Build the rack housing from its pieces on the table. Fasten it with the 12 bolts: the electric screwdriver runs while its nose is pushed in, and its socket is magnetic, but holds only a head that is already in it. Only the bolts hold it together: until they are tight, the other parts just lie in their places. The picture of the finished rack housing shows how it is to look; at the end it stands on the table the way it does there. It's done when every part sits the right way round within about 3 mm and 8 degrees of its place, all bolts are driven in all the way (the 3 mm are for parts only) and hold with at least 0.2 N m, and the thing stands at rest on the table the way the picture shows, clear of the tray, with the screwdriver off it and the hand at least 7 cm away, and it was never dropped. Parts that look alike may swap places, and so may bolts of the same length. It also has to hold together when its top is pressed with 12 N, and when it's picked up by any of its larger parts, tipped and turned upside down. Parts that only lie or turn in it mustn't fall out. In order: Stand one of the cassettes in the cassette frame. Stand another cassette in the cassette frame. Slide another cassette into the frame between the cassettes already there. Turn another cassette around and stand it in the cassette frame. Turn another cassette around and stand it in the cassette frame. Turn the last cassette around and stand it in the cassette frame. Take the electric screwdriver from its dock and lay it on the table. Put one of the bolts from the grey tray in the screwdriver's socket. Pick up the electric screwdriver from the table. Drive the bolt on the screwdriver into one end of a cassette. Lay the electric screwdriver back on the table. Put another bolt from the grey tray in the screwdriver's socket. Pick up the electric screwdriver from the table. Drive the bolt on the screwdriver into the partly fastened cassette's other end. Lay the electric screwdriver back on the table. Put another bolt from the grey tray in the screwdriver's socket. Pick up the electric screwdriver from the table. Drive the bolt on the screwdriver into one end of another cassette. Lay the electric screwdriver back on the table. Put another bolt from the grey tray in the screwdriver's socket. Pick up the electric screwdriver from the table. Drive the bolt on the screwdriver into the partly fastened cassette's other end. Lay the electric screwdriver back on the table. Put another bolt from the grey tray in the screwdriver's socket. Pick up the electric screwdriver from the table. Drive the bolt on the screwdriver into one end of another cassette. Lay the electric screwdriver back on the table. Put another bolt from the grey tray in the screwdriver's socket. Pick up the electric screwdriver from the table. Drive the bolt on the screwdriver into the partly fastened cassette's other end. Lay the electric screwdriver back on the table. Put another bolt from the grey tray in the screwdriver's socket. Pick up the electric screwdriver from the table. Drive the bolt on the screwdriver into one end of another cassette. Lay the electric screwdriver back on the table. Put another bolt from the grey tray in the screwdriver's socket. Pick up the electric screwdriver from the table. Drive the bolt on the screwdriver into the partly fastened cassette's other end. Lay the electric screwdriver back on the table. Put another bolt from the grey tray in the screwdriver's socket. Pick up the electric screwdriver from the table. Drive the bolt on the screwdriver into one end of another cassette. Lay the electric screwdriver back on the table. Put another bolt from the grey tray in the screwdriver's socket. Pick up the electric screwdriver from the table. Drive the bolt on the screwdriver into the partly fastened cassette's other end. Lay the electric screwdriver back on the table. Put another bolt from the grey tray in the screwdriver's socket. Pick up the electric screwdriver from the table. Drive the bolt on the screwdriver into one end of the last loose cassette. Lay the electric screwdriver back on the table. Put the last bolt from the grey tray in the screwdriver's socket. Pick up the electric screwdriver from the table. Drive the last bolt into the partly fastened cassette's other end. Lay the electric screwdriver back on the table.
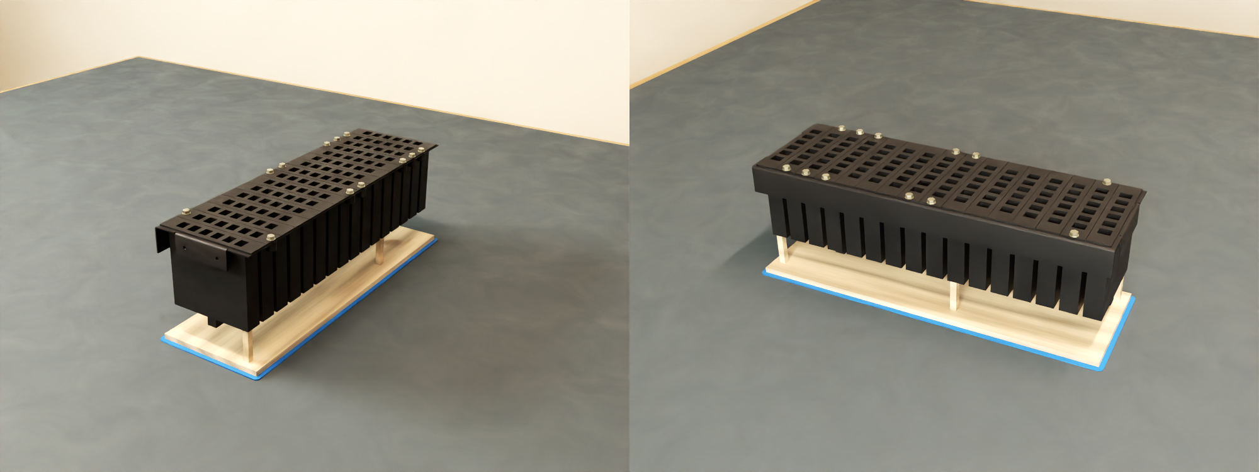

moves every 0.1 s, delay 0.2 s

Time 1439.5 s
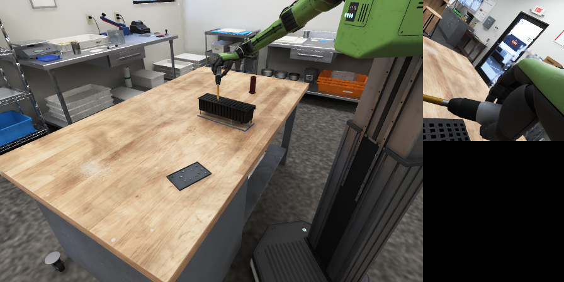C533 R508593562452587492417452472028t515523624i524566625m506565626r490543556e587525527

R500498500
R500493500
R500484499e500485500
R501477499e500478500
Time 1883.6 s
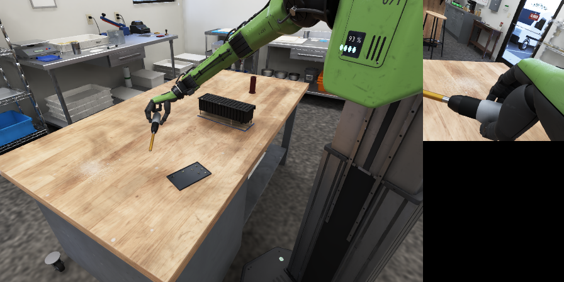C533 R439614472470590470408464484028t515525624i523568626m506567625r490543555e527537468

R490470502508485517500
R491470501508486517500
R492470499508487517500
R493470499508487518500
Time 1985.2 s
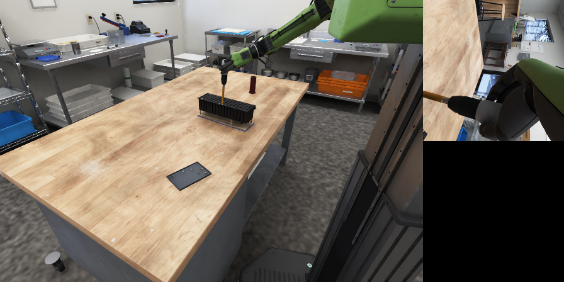C533 R515578530432553550438494422028t516525624i524568625m506567625r490543555e603509486

hold
hold
hold
hold
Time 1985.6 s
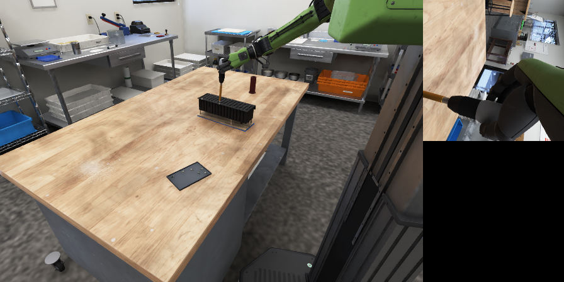C533 R513578533432547555437501422028t516525624i524568625m506567625r490543555e603511486

hold
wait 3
Rt500519495
hold
hold
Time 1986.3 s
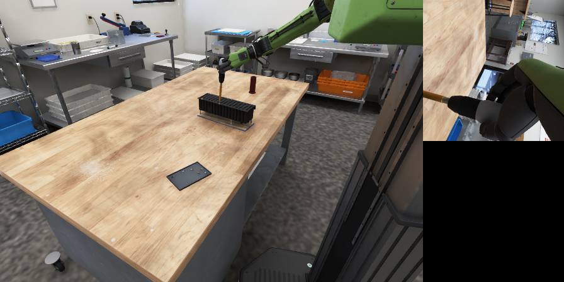C533 R513578533431547555437500422028t516525624i524568625m506567625r490543555e603511486

hold
hold
hold
hold
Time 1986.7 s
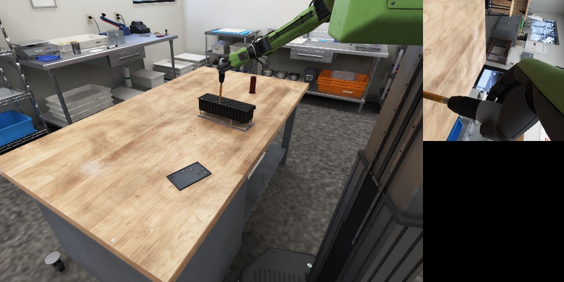C533 R513578533431547555437500422028t515525624i524568625m506567625r490543555e603511486

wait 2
R500500499500500499500
R501500498499501498500
R502500498498501497500
R502501498499501496500
R502502498499502497500
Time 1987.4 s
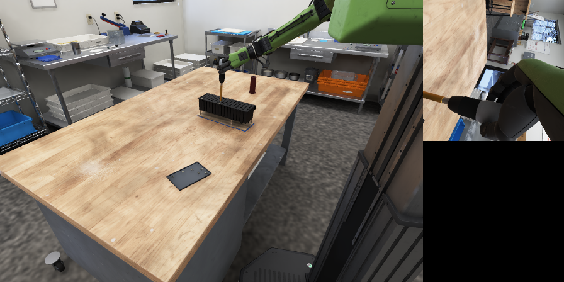C533 R513578532433549555437501422028t515525624i524568625m506567625r490543555e603510486

R501502498
R500501499500501500500
R500501499500501500500
hold
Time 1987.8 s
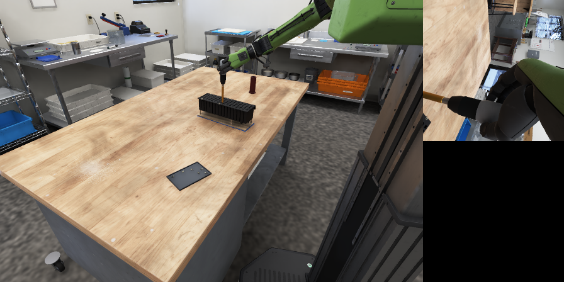C533 R514580532436552556435502424028t515525624i524568625m506567625r490543555e603509487

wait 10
R499500499
R499501499500501500500
R499502498500502500500
R499503498500503500500
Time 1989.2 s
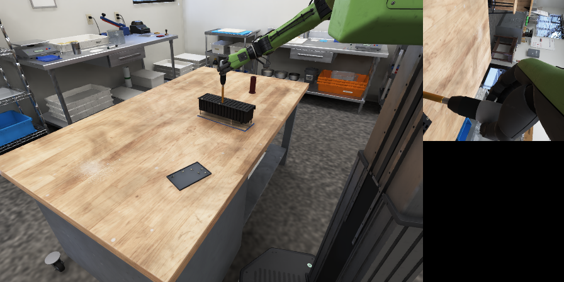C533 R514580532436552556435502424028t515525624i524568625m506567625r490543555e604509487

R500502499
hold
hold
R500499499
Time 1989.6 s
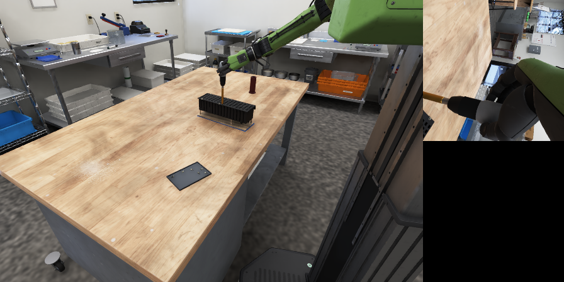C533 R513582531438553558432502426028t515524624i524568625m506567625r490543555e604511486

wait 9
Rt502526491i498486495m500490496r500500501
R501500500500500501500t503533487i498482494m499486494
R502500501t503534487
R502501500t503535487i498480494m499484494
R501502499500501500500
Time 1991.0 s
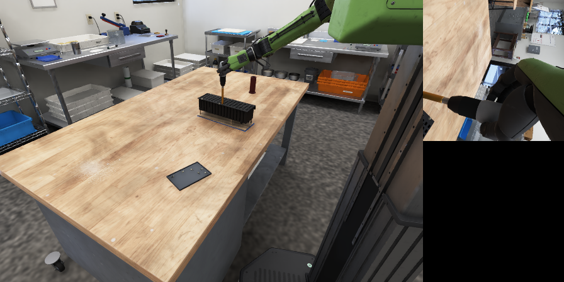C533 R514582532437552558432501426027t515525624i524568625m506567625r490543556e604511486

R500502498
R500502499500501500500t503535486i497481494
R500503500500502500500
Rt504535486
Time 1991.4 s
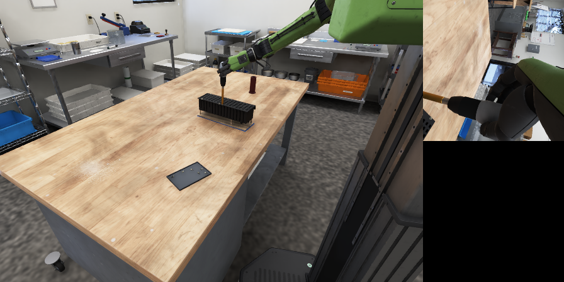C533 R514582531438552558432501427027t515525624i524567625m506566625r490543556e604512485

R500503501r500500499
R500503501500501500500t505535486
Rm500485494
R501502501500501499500
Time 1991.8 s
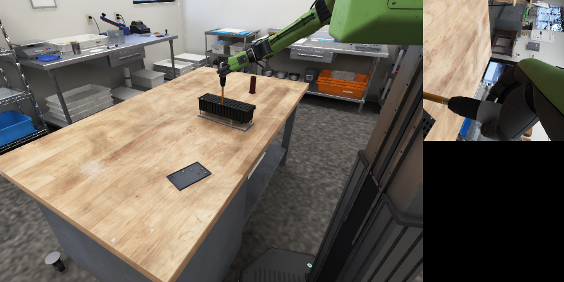C533 R514583531438552560431500428027t514525624i523567625m506566625r490543556e604513485

hold
R501503501
R501503501500501500500
hold
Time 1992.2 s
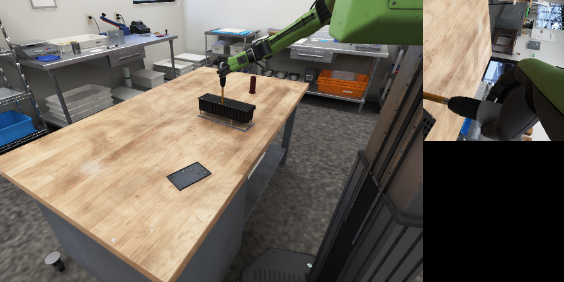C533 R514583531439552560430501429027t514525624i523567625m506566625r490543555e604513485

R502503501t506535486
hold
R501503501
hold
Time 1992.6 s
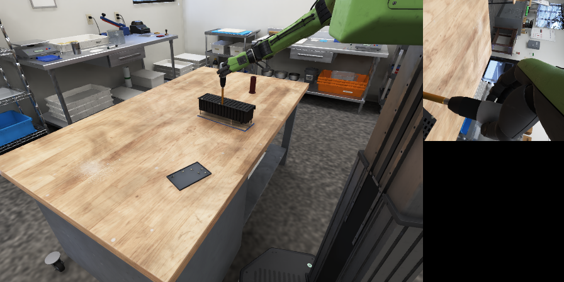C533 R514583532439552560430500429027t514525624i523567625m506566625r490543555e604513485

R501503501500501499500
hold
R501504501500501500500
hold
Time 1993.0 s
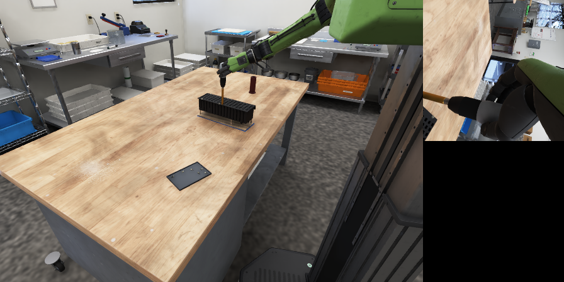C533 R514583532440552561429501429027t514525624i523567625m506566625r490543555e604514485

R502504501
R502504501500501499500
R501504500
hold
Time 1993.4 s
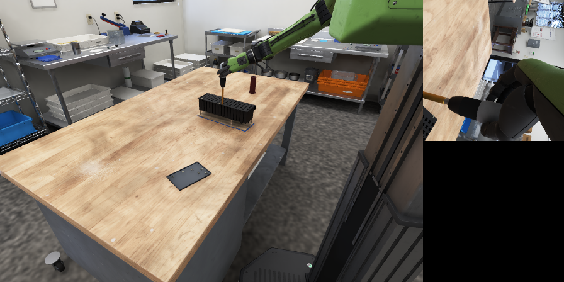C533 R514584532440551561429500430027t514525624i523567625m506566625r490543555e604514484

R501504501t506535486
R501504501500501500500
hold
R501504501500501499500t507535486
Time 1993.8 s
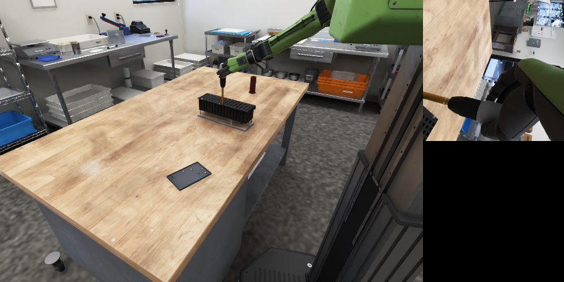C533 R514584531440551561429500430027t514525624i523567625m506566625r490543555e604514484

hold
R502504501
R502505500500501500500
hold
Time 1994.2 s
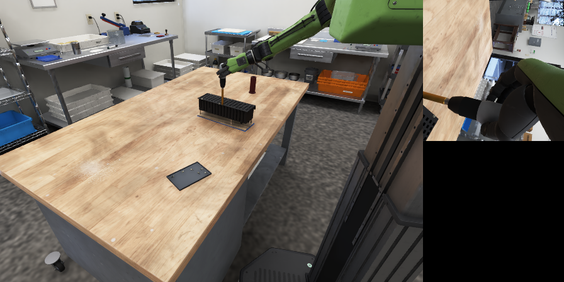C533 R513584531441551562428501431027t514525624i523567625m506566625r490543555e604515484

hold
R502504502500501499500
hold
R502504501t509536486
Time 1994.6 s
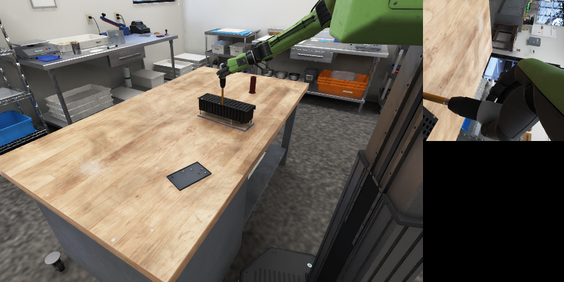C533 R513584531441551562428500431027t514525624i523567625m506566625r490543555e604515484

Ri498484495m499487496
Rt509537485i498482494
hold
hold
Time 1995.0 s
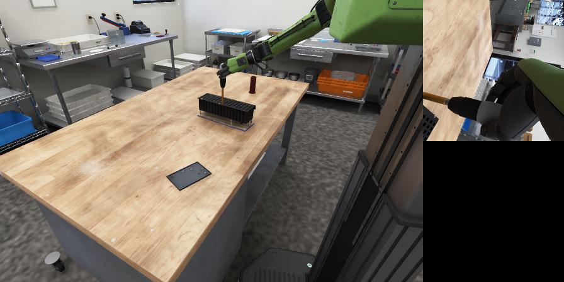C533 R514584531441551562428501431027t514524624i523567625m506566625r490543555e604515484

Rm500486494
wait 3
R502502501500500500500
R502500502500499500500
R502499502500498499500
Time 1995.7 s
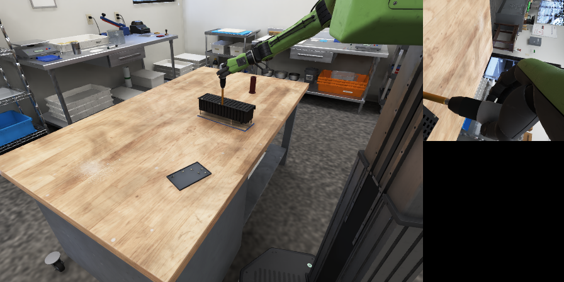C533 R513584531441551562428501431027t514524624i523567625m506566625r490543555e604515484

R501499501499497499500
R501498500
R501497501500498500500
R501496500500498500500
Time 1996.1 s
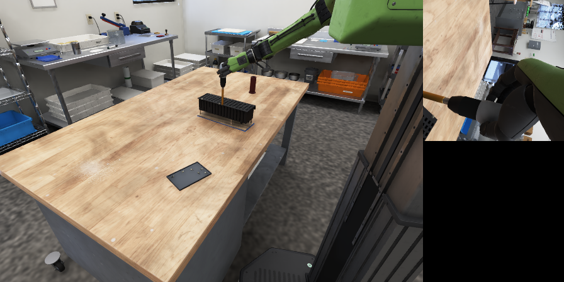C533 R514583532439552560430501428027t516525624i524567625m506566625r490543555e604513485

R500495500500498500500
R499494499500497500500
R500493499500497501500t504536486
R501493499500496501500i497480493
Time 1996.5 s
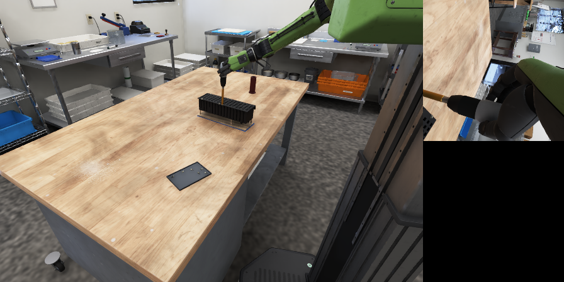C533 R514582532438552558432501427027t518525624i524568625m506566625r490543555e604511485

R500492500500496500500
R500492500500496500500t501535486
R501491500500495500500
R501493500
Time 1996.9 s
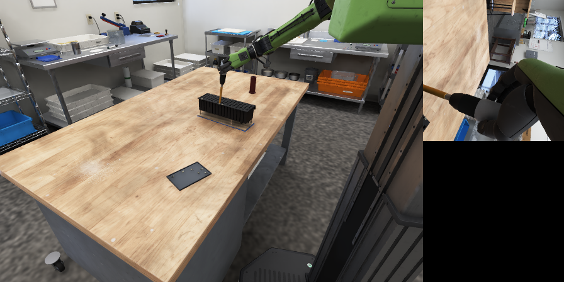C533 R514579532434552555436501423027t519525624i523568625m506565625r490543555e603509487

Rt501535486
Rt501535486
R500500499500500500500t500535486
hold
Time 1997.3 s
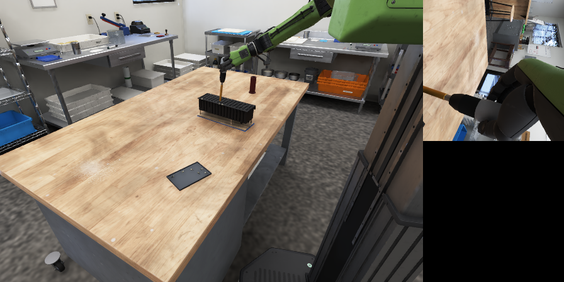C533 R514577532432552552439501420027t518525624i523568625m506565625r490543555e603507488

hold
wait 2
Rt501535486
hold
hold
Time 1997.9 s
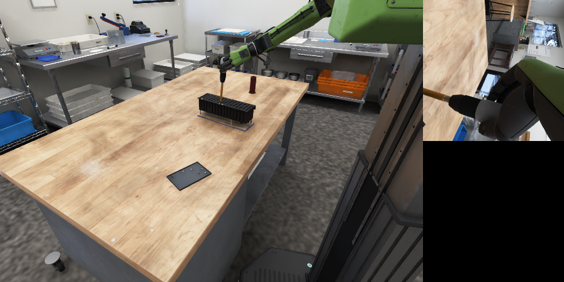C533 R514577532432552552439501421027t517525624i523568625m506566625r490543555e603507488

Rt501535486
hold
hold
Rt501535486
hold
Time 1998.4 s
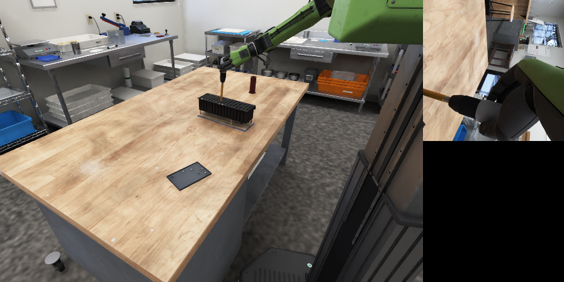C533 R514577532432552552439501421027t516525624i523568625m506566625r490543555e603507488

hold
Rt501535486
hold
hold
Rt501535486
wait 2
Ri499481494
Rt500535486
hold
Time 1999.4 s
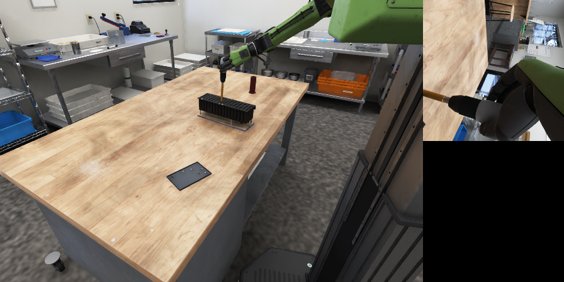C533 R514577532432552552439501421027t516525624i523568625m506566625r490543555e603507488

Rt501535486
hold
Rt502535486
hold
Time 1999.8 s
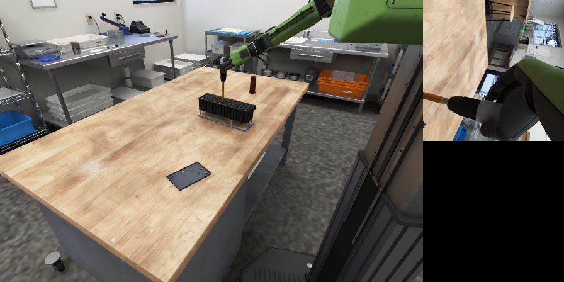C533 R514577532432552552439501421027t515525624i525567625m506566625r490543556e603507488

hold
Rm499485494
hold
Rt503535486
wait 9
R500498500500499500500t503533487i497482494m500486494
R501493501499497499500t503530490i497484495m500488496
R502488501497496498500t502527491i497485496m500489496
R504489503490500498500t502526492i498486496m499490496
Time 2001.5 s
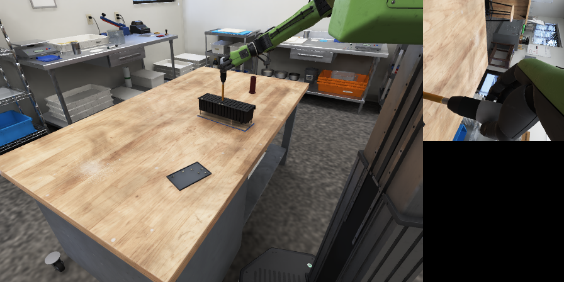C533 R514577532432552552440501420027t515525624i525567625m506566625r490543556e603507488

R507493506484506499500t502524492
R509496508481509499500t502523493i498487496m499491496
R509498507480510499500m500491497
R508502506481512500500t501522494
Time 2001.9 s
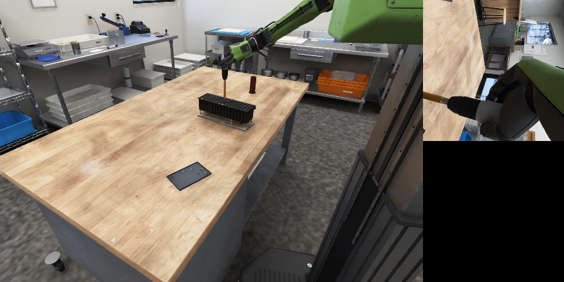C533 R516574533434560545439491421028t515525624i524568625m506566625r490543555e601503489

R507506505482513500500i499488497
R507508503485512501500m499492497
R506509502488510501500t502522494
R505508501491508501500i498489497
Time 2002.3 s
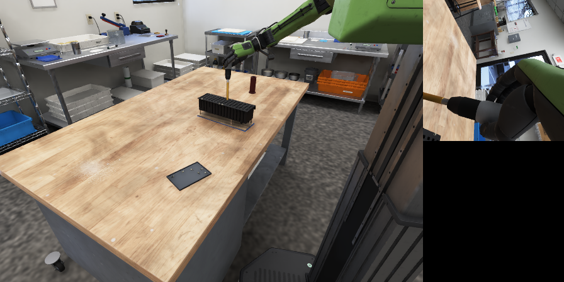C533 R520575536441572536427471439028t515524624i524567625m507566625r490543555e602505489

R504506500494505501500
R502503500497503500500
hold
R500499499500500500500
